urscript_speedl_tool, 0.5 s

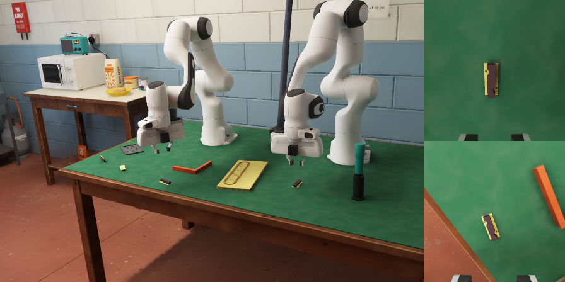R -247 582 1745, 0 100 0, 89 0 45, 40. L 292 623 1606, 1 100 0, 88 0 -48, 29. Camera 729, -2 30 95, 100 7 0

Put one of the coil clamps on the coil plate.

speedl(in_tool([-0.018, -0.015, 0.119, 0.00, -0.01, -0.59]), a=5) # right
rq_move(169) # right
speedl(in_tool([0.033, -0.012, 0.116, 0.00, 0.00, 0.00]), a=5) # left
rq_move(153) # left
